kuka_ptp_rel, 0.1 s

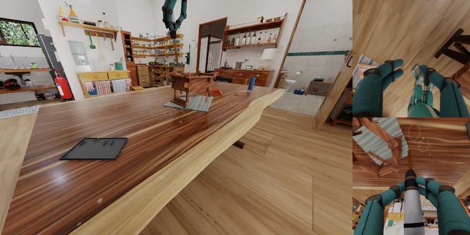R joints 112 87 -67 70 -86 88 96, 608 -470 376, 41 -1 -91, -8 100 -4, 20, tips 0 -19 145, 12 17 146, -12 18 146. L joints 56 105 -20 89 104 -104 133, 419 524 291, 0 0 -100, 55 -83 0, 33, tips 0 26 146, 12 -24 147, -12 -24 146. Torso joints 429. Base. Head -44 25. Camera 169 -64 237, 65 -63 -42, -70 -72 0

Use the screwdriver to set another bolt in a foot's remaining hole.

R: PTP_REL {A1 -0.99, A2 2.00, A3 0.38, A4 0.15, A5 0.08, A6 -1.50, A7 1.67}
R: GRIP(5.1)
